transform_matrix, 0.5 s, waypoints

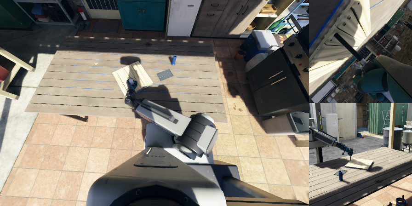R 512 341 133, 84 -54 -7, 52 84 -18, 0, tips 35 65 102, 18 32 74, 5 29 74, -9 26 69, -20 27 70. Base. Camera 8 174 884, 36 1 -93, 3 -100 0
matrix: -0.159 0.518 0.840 0.512 -0.115 0.836 -0.537 0.341 -0.981 -0.181 -0.073 0.133; gripper: 0.000; thumb: 0.035 0.065 0.102; index: 0.018 0.032 0.074; middle: 0.005 0.029 0.074; ring: -0.009 0.026 0.069; little: -0.020 0.027 0.070
base: 0.000 0.000 0.000

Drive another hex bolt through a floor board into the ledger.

matrix: -0.147 0.519 0.842 0.511 -0.127 0.835 -0.536 0.342 -0.981 -0.186 -0.057 0.138; thumb: 0.034 0.067 0.101; index: 0.019 0.031 0.072; middle: 0.005 0.029 0.075; ring: -0.009 0.029 0.052; little: -0.017 0.027 0.050
